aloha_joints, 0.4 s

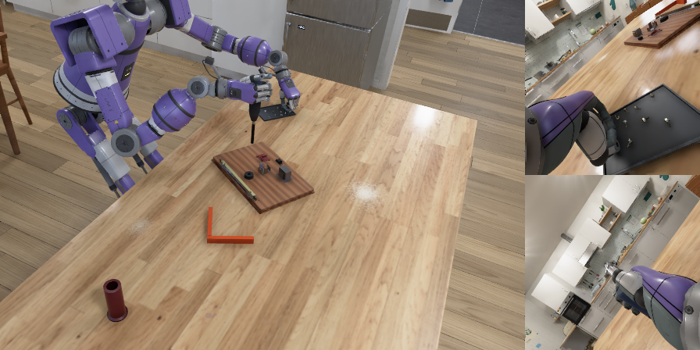R joints 53 11 -28 120 -3 -45 112, 587 10 1070, 53 85 3, 84 -53 2, 0, tips 65 95 80, 22 49 84, 5 46 83, -12 45 82. L joints 45 54 -14 82 79 -54 -39, 530 383 758, 6 -3 -100, -85 53 -7, 0, tips 18 -39 105, 20 -51 107, 7 -44 64, -10 -42 57. Torso joints 383. Base. Camera 1054 -1205 1717, -28 74 -62, 91 41 8
[0.779, 0.940, -0.244, 1.427, 1.379, -0.947, -0.674, 0.00, 0.018, -0.039, 0.105, 0.020, -0.051, 0.107, 0.007, -0.044, 0.064, -0.010, -0.042, 0.057, 0.919, 0.200, -0.481, 2.103, -0.055, -0.793, 1.961, 0.00, 0.065, 0.095, 0.080, 0.022, 0.049, 0.084, 0.005, 0.046, 0.083, -0.012, 0.045, 0.082, 0.383, 0.000, 0.000, 0.000]

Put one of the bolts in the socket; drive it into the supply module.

[0.780, 0.939, -0.245, 1.425, 1.378, -0.948, -0.675, 0.00, 0.018, -0.042, 0.104, 0.020, -0.048, 0.106, 0.007, -0.045, 0.062, -0.010, -0.043, 0.056, 0.931, 0.202, -0.494, 2.102, -0.063, -0.807, 1.972, 0.00, 0.064, 0.095, 0.080, 0.022, 0.049, 0.080, 0.005, 0.046, 0.078, -0.012, 0.044, 0.079, 0.384, 0.000, 0.000, 0.000]
